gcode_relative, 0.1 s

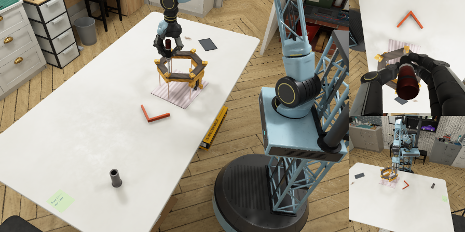R 648 -262 342, 5 -1 -100, 96 -28 5, 14, tips 0 -23 174, 30 12 175, 0 14 177, -30 95 176. Base. Camera 464 934 1154, 9 -67 -73, -99 -13 0

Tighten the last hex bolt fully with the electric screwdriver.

G91 G1 X0.2 Y-0.4 Z-0.3 A0.0 B0.0 C0.0 S0.6
